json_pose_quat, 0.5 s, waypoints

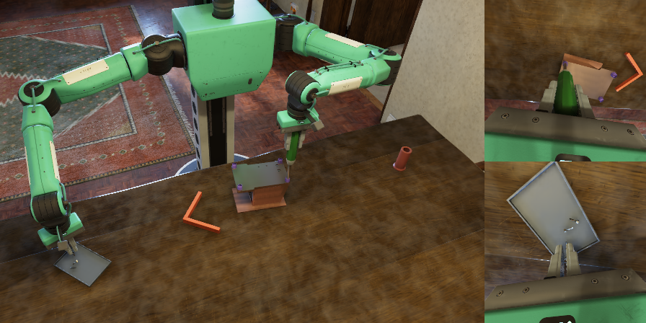R 507 -658 42, -1 1 -100, 31 -95 -1, 6. L 544 51 292, -1 0 -100, -8 -100 0, 29. Camera 1303 -425 1096, -65 27 -71, 36 93 2
{"right": {"position": [0.507, -0.658, 0.042], "rotation": [0.006, -0.988, -0.157, 0.002], "gripper": 0.006}, "left": {"position": [0.544, 0.051, 0.292], "rotation": [0.000, 0.999, -0.041, -0.004], "gripper": 0.029}}

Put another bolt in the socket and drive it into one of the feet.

{"right": {"gripper": 0.008}, "left": {"position": [0.544, 0.052, 0.288], "rotation": [0.000, 0.999, -0.044, -0.005], "gripper": 0.001}}
